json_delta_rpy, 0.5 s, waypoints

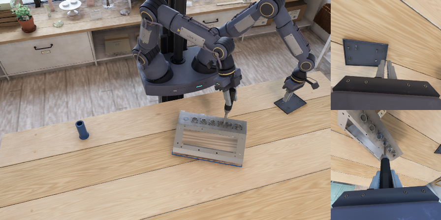R 530 47 286, 33 17 -93, -47 88 0, 28. L 416 443 72, 4 -14 -99, 33 -93 14, 7. Base. Camera 1204 -411 1092, -64 17 -75, 27 96 -1

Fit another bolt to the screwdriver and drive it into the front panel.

{"right": {"position": {"x": 0.0, "y": 0.2, "z": -1.9}, "grip": 0.00}, "left": {"position": {"x": 1.5, "y": 28.6, "z": -41.7}, "rotation": {"roll": 8.1, "pitch": 2.0, "yaw": 4.8}, "grip": 0.08}, "base": {"forward": 0.0, "left": 0.1, "turn_left": 0.0}}
